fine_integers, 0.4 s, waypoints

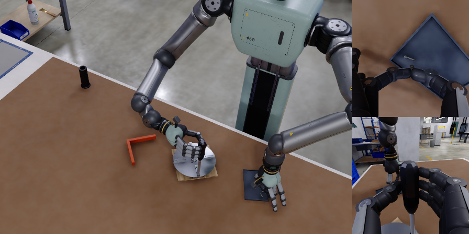R 527 -63 195, 11 99 -6, 99 -11 4, 23, tips 0 -21 145, 23 20 146, 0 19 146, -23 19 147. L 467 211 19, 1 2 -100, -45 -89 -3, 0, tips 0 9 129, 23 -86 141, 0 -5 131, -23 -86 141. Base. Camera 1499 333 1477, -61 -32 -73, -48 88 2
52738,-6320,19460,-13172,-12252,-12912,2276,0,-2110,14475,2303,1980,14603,0,1936,14587,-2303,1869,14673,46703,21079,1918,-30324,7191,-44,0,0,927,12878,2303,-8551,14142,0,-494,13055,-2303,-8610,14134,0,0,0

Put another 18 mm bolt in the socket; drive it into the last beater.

52718,-6360,19066,-13219,-12241,-12874,824,0,550,13265,2303,442,14099,0,550,14092,-2303,405,14084,46725,21082,2289,-30320,7217,-31,40,0,735,12729,2303,-8545,14131,0,-96,12836,-2303,-8406,14203,10,6,-1
